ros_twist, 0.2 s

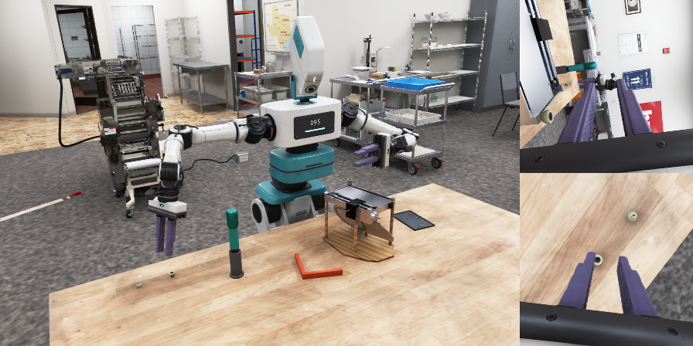R 353 -727 103, 12 -22 -97, -88 -47 0, 32. L 428 -6 296, 19 -98 0, 0 0 100, 29. Base. Camera 1533 -942 768, -85 41 -34, 45 89 -5

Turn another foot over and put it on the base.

right_twist: {linear: {x: 0.001, y: -0.216, z: -0.045}, angular: {x: -0.01, y: 0.02, z: -0.01}}
right_gripper: {position: 0.019}
left_twist: {linear: {x: 0.000, y: 0.000, z: 0.000}, angular: {x: 0.00, y: 0.00, z: 0.00}}
left_gripper: {position: 0.029}
cmd_vel: {linear: {x: 0.000, y: 0.000}, angular: {z: 0.00}}
